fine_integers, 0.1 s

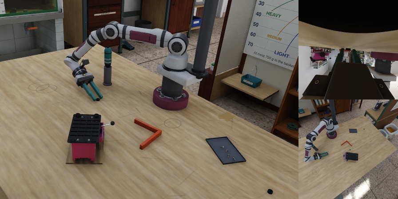R 277 -210 14, 0 91 -42, -100 0 0, 26. Camera 973 785 699, -63 -60 -49, -72 68 9
27654,-21036,1367,-15278,15206,9725,2559

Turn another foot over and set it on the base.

27654,-21034,1268,-15285,15208,9720,0
